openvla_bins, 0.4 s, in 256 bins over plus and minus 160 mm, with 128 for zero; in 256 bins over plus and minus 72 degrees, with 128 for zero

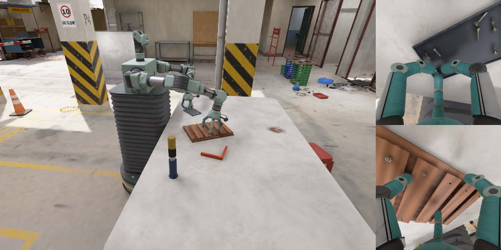R 156 32 1345, -21 90 40, -93 -5 -37, 109, tips 0 -63 146, 54 31 147, -54 31 147. L 2 -145 1743, 0 88 47, 62 37 -69, 12, tips 0 14 133, 12 -7 133, -12 -7 133. Base. Camera 702, 0 -88 -47

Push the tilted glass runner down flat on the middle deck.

127 125 126 128 128 128 195 128 128 128 128 128 128 128 128 128 128 128 128 128 128 128 22 128 128 128 128 128 128 128 128 128 128 128 128
